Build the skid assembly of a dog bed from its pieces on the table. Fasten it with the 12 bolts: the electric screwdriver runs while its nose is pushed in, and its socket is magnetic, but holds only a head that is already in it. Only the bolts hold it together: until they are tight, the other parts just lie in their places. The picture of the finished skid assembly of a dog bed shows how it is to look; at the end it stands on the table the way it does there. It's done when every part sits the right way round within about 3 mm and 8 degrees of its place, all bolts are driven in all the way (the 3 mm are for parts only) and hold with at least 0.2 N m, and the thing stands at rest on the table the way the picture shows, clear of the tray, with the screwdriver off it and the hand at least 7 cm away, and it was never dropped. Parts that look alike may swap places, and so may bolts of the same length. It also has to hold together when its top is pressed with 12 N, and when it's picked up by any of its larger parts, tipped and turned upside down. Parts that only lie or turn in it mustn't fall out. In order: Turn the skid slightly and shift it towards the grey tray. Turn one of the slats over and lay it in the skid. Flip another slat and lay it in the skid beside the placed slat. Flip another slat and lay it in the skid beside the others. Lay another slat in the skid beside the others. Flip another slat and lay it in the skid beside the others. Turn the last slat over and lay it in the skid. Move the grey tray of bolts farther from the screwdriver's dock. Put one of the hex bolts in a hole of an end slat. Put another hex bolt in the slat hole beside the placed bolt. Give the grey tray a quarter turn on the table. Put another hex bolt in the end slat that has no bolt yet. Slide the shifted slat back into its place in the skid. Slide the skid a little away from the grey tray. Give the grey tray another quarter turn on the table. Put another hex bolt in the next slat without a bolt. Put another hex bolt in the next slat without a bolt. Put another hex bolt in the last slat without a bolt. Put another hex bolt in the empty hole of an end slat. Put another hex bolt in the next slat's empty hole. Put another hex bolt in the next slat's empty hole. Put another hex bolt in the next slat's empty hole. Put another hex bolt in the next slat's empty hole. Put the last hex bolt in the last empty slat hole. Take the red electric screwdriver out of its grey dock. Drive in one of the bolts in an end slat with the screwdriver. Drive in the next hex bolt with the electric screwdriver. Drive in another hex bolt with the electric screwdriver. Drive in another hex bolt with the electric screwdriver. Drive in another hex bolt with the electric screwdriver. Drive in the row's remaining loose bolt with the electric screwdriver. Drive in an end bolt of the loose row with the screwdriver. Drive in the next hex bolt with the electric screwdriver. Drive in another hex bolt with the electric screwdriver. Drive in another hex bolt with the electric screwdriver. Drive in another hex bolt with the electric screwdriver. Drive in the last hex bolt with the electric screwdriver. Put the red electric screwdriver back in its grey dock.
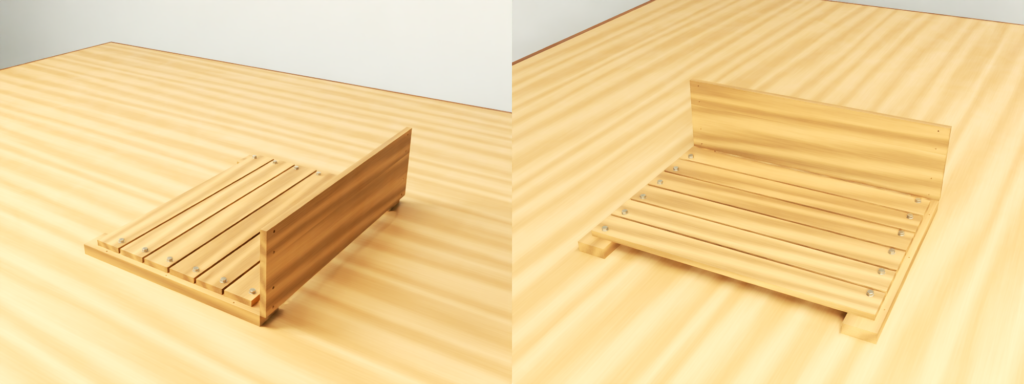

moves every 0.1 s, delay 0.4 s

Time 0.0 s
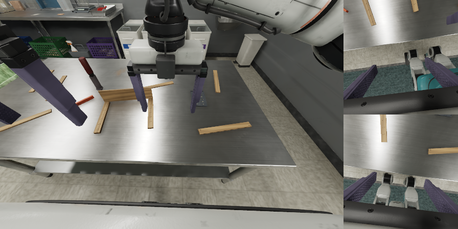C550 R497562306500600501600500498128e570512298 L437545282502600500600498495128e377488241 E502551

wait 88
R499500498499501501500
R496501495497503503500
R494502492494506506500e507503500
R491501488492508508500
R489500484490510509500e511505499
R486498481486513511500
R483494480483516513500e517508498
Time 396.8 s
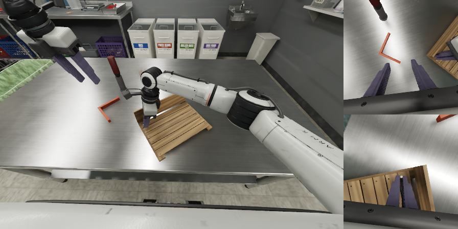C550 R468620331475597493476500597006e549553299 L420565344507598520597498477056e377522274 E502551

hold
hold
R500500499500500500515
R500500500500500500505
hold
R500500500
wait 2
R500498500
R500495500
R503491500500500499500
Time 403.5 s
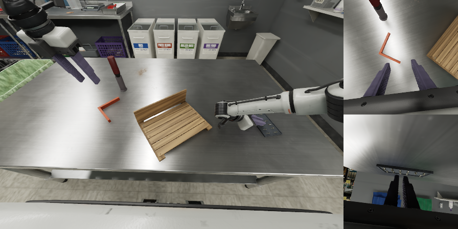C550 R615616334590543507491501600011e596538293 L420565344507598520597498477056e377522273 E502551

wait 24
R505501500
R512501500
R521502501
R527503502
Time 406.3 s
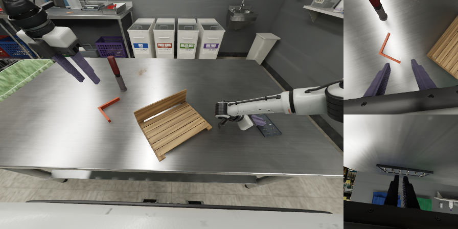C550 R615616334590543507491501600011e596538293 L420565344507598520597498477056e377522273 E502551

R527504502
R523505501
R515506501e510508493
R507507501
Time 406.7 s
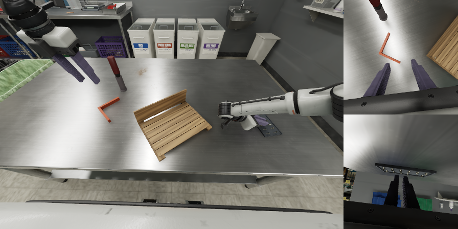C550 R622617334590543507492501600011e600538290 L420565344507598520597498477056e377522274 E502551

R503506500
R501504500
hold
hold
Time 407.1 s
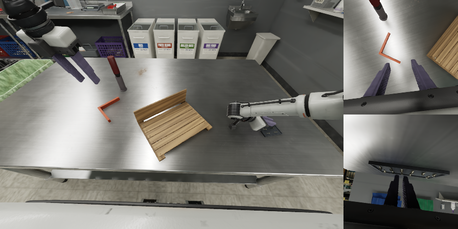C550 R630618335590543507492501600011e604540288 L419563344507598520597498477056e377522274 E502551

R499502500500500501489
hold
hold
hold
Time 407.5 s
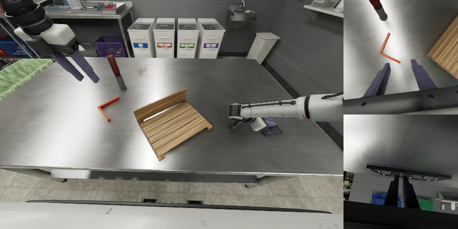C550 R631619335590542507491501600011e604540288 L420563344507598520597498477056e377522274 E502551

hold
hold
hold
hold
hold
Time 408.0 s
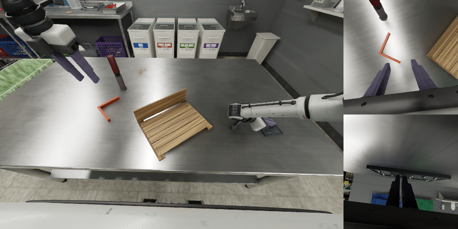C550 R631619335590543507491501600006e604540288 L420563344507598520597498477056e377522274 E502551

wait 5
R500501500
R499498500
R497494499500500501500
R489487499500500504500
R479483499499499507500
R468483498499499510500
R459486498499499513500
R453489497498499514500
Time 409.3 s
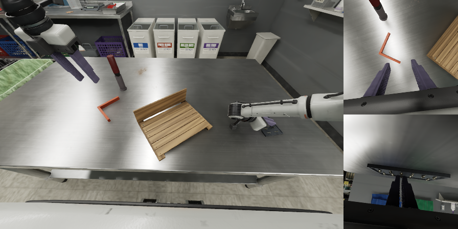C550 R629617335589544508491501600006e605537287 L419563344507598520597498477056e377522274 E502551

R450493497498499514500e494489504
R449495497498499514500
R447496497498499514500
R447496496498499514500
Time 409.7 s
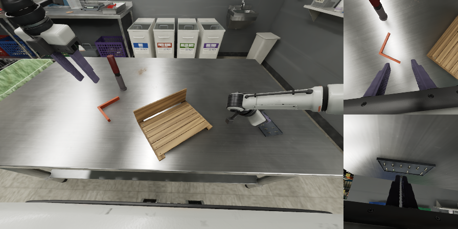C550 R614610334580559509489500599006e607532286 L420563344507598520597498477056e377522274 E502551

R448497497498498513500
R448497497498498513500e486496508
R447497496498499513500
R447497496498499513500
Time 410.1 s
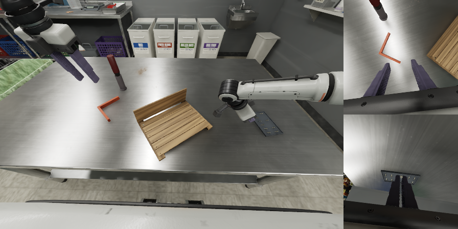C550 R591608333566575509487500599006e602529289 L419563344507598520597498477056e377522274 E502551

R448497496497499513500
R448498496497499513500
R447498496498498513500e484501508
R447498496498498513500
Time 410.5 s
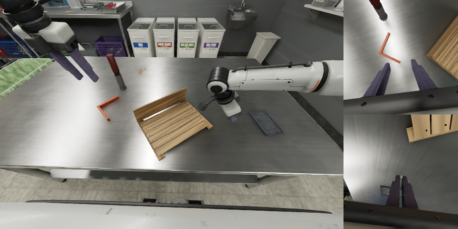C550 R567605331549587508484500599006e596527293 L419562344507598520597498477056e378521274 E502551

R447499496498499513500
R448501496498499513500
R447499497498498513500e482504506
R447498495498498513500
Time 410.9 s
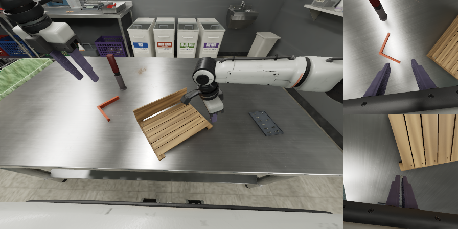C550 R544607329532595505482501598006e588531297 L420564344507598520597498477056e377522273 E502551

R447499495498499513500
R447500496497499513500
R447500497497498513500
R447502496498498514500e480510503
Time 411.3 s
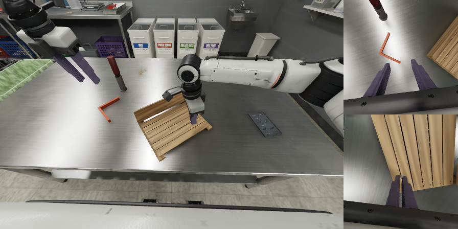C550 R520607328513599502480501598006e578534300 L420565344507598520597498477056e377522274 E502551

R448504496498499514500
R453505497498499512500
R458505497498499510500
R469506498499499507500
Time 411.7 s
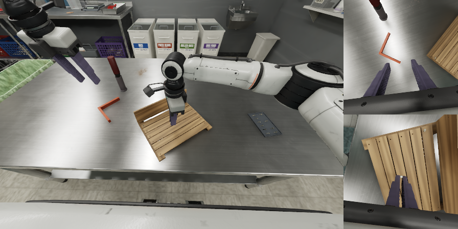C550 R496607326493600497477501597006e568538301 L419564344507598520597498477056e377523274 E502551

R480506499500499504500
R490504500500500503500
hold
hold
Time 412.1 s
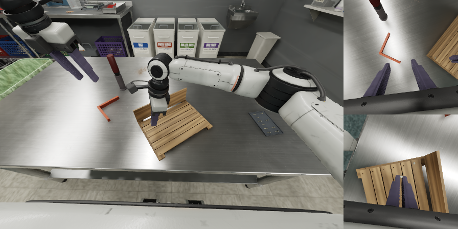C550 R476608324477597494475501597006e560542302 L419562344507598520597498477056e377521274 E502551

hold
hold
hold
hold
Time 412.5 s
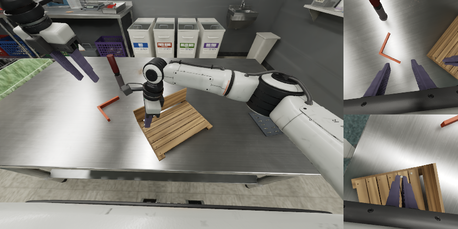C550 R472609324474596494475500597006e559543301 L420562344507598520597498477056e377522274 E502551

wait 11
R500501500
R500506500
R501513500
R500516499e499504499
R500515500
R500511500
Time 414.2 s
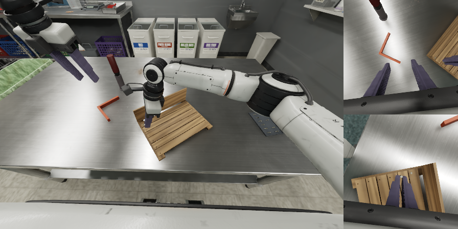C550 R472610324474596494475500597006e559544301 L420562344507598520597498477056e377522274 E502551

R501507500
R501504501
R500502502
R499500501
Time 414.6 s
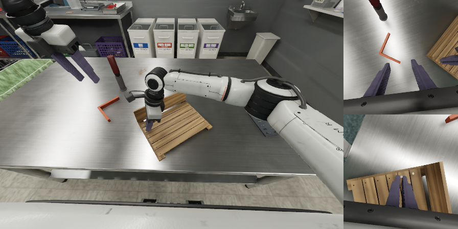C550 R472617324474596493475500597006e558547301 L420564344507598520597498477056e377522274 E502551

R498500499
R499500498
R500500498
R501501498
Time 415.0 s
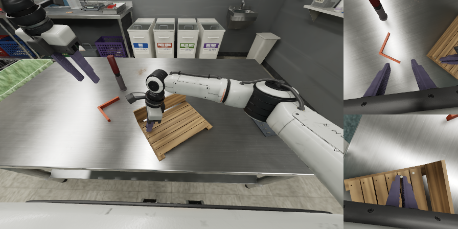C550 R472618325474596493475500597006e558547301 L420563344507598520597498477056e377522274 E502551

R501501499
R502501500
R502501501
R502501502
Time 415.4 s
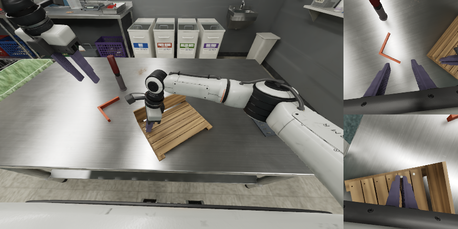C550 R472618324474596494475500597006e558547301 L419563344507598520597498477056e377522274 E502551

R501501502
R499501502
hold
R499502500
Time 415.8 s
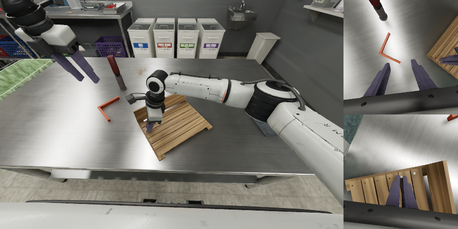C550 R473618324474596493475500597006e559548301 L420563344507598520597498477056e377522274 E502551

R499502499
hold
hold
hold
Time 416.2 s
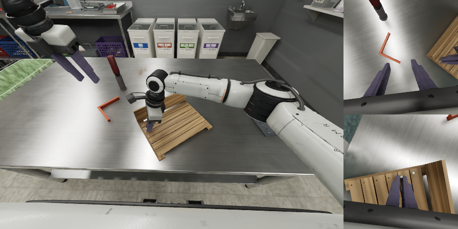C550 R473618324474596494475500597006e558548301 L420563344507598520597498477056e377522274 E502551

hold
hold
R500503499
R500504499
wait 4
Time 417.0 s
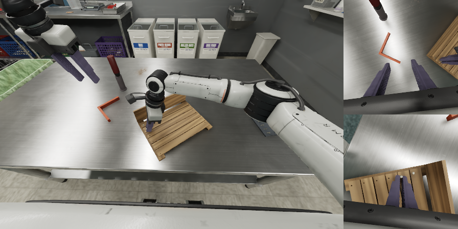C550 R472618324473596494475499597006e559548301 L419563344507598520597498477056e377522274 E502551

hold
hold
R500503499
R500501499
R500499499
R500497499
R499496500
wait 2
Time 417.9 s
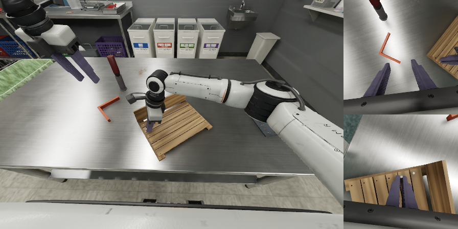C550 R473618324474596494475500597006e559548301 L420563344507598520597498477056e377522274 E502551

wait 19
R500502500
R500504500
R500504501
R499502502
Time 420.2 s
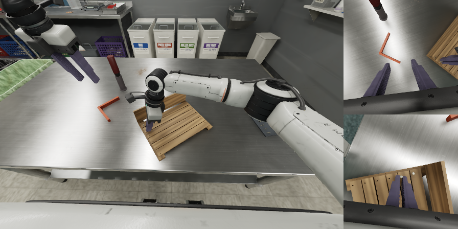C550 R472617324474596494475500597006e558547301 L420563344507598520597498477056e377522274 E502551

hold
R499500501
R499500500
R499500499
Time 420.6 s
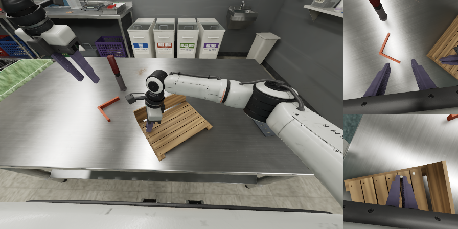C550 R472619324474596493475500597006e558548301 L420563344507598520597498477056e377522274 E502551

hold
R500500499
R501500499
R502500500
R502501501
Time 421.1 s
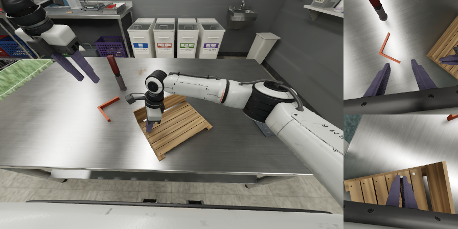C550 R472619324474596494475500597006e558548301 L420563344507598520597498477056e377522274 E502551

R501501502
R500500502
R499500502500500499500
R499501501
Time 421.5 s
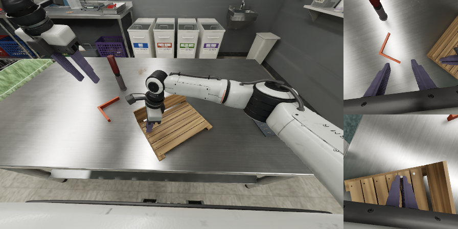C550 R472619324474596494475500597006e559548301 L420563344507598520597498477056e377522274 E502551

R500501500
R500501500
hold
hold
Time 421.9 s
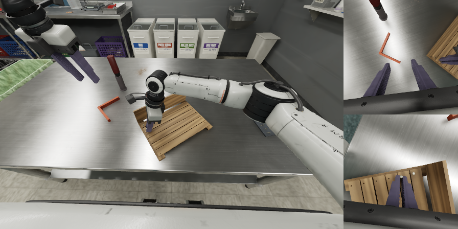C550 R472619324475596493475501597006e557548301 L419563344507598520597498477056e377522274 E502551

hold
hold
hold
R500502500
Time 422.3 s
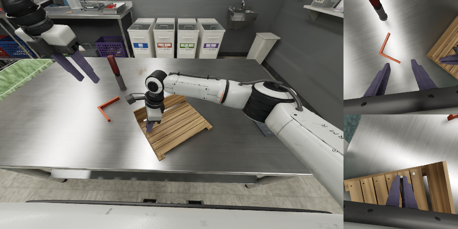C550 R472619324474596493475500597006e558548301 L420563344507598520597498477056e377522274 E502551

R500503500
R500504500
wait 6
R500503500
R500502500
hold
R500502501
R501502501
R501501500
R501502499
hold
R500502499
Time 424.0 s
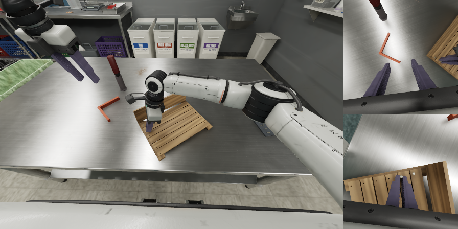C550 R472619324474596493475500597006e558548301 L419563344507598520597498477056e377522274 E502551

hold
R499502499
R498502499
hold
R498501500
R498501501
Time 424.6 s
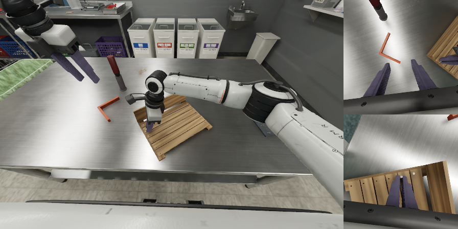C550 R472619324474596494475500597006e558548301 L420563344507598520597498477056e377522274 E502551

R498502501
R499502502
R500501502
R500501503
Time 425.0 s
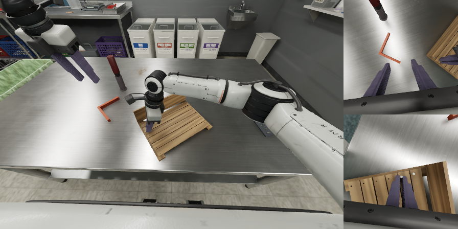C550 R472619324475597493475500597006e557548301 L419563344507598520597498477056e377522274 E502551

hold
R502502503
R503502502
R503501501
R503502501
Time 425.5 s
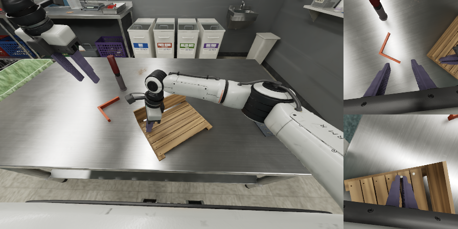C550 R472619325475596493475501597006e557548301 L420563344507598520597498477056e377522274 E502551

R503502500
R504502500
R503502499
R502502498
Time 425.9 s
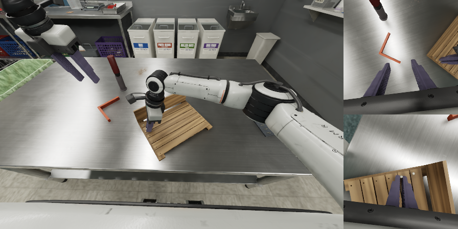C550 R472619324474596493475500597006e558548301 L420563344507598520597498477056e377522274 E502551

hold
R501503498
R500503497
R499502497
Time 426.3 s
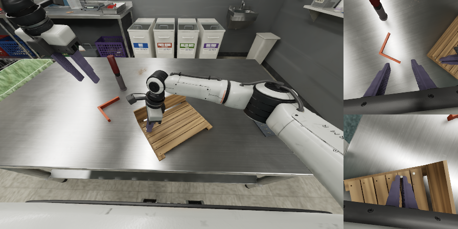C550 R473619324474596494475499597006e559548300 L420563344507598520597498477056e377522274 E502551

R498502497
R497502497
R496502497
R496502498
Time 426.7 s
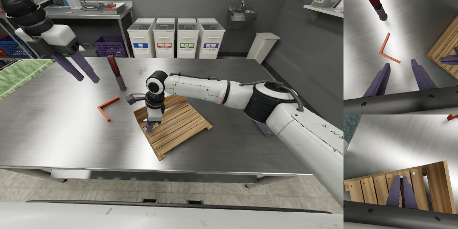C550 R472619324474596494475499597006e558548301 L420563344507598520597498477056e377522274 E502551

R495502499
R495501499
R496501499
R498501499
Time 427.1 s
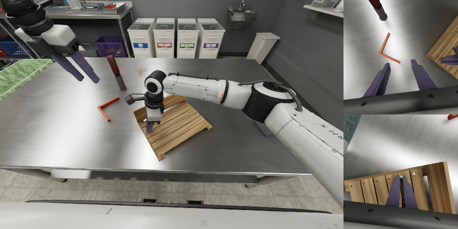C550 R472619324475597494476500597006e557548301 L419563344507598520597498477056e377522274 E502551

R499501499500501501500
hold
R500501499
hold
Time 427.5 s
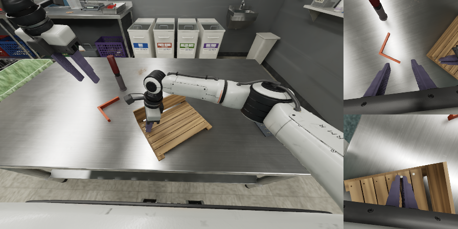C550 R472619324475597494475500597006e557548301 L419563344507598520597498477056e377522274 E502551

R500502499
hold
R500502500
hold
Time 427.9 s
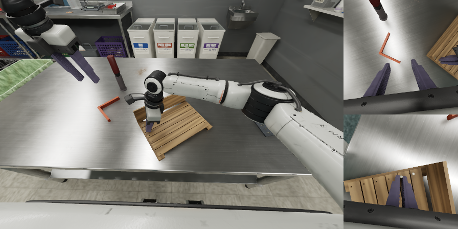C550 R472619324475597494476500597006e558548301 L420563344507598520597498477056e377522274 E502551

R501502501
R501502502
R502501502
R502502503
R503502503
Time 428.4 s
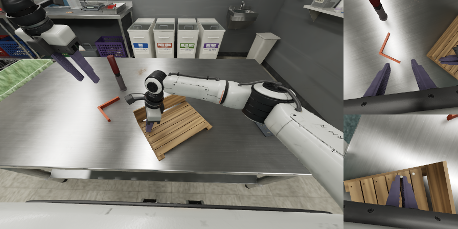C550 R472619324474596494476500597006e558548301 L420563344507598520597498477056e377522274 E502551

R504502504
hold
R505502504
R504502503
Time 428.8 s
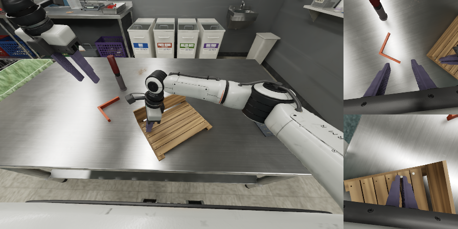C550 R472619325474596493476500597006e558549301 L420563344507598520597498477056e377522274 E502551

R503501502
R502500501
R501498500500500500500
R500499500500500500500
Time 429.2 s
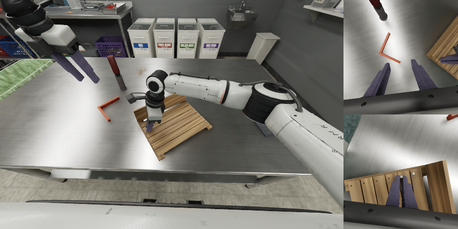C550 R472619325473596493476500597006e558549301 L420563344507598520597498477056e377522274 E502551

R500501500
R500502500
R500502500
R500502500
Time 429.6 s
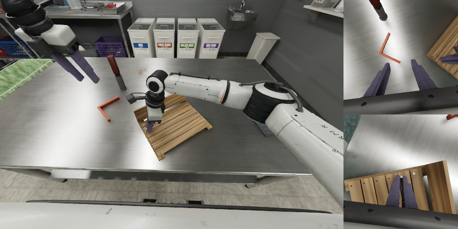C550 R472618325473596493476500597006e558549300 L420563344507598520597498477056e377522274 E502551

hold
R500502500500501500500
hold
hold
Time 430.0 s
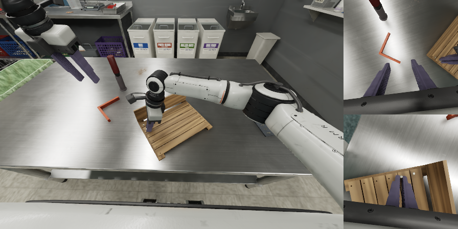C550 R472619325474596493476500597006e558549300 L420563344507598520597498477056e377522274 E502551

R501502499
R502502499
hold
R503502498
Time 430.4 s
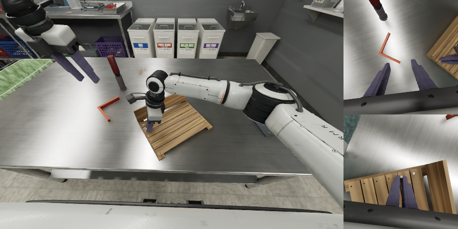C550 R472619325474596494477500597006e558549300 L420563344507598520597498477056e377522274 E502551

R503503497
R503503497
R504502496
R503503497
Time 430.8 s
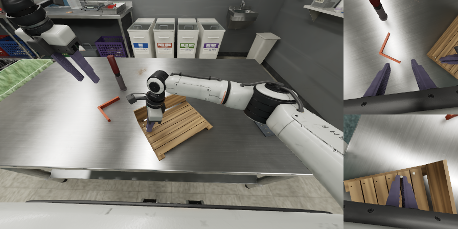C550 R473619325473596494477499597006e559549300 L420563344507598520597498477056e377522274 E502551

hold
R500503499499501499500
hold
R499502500499501499500
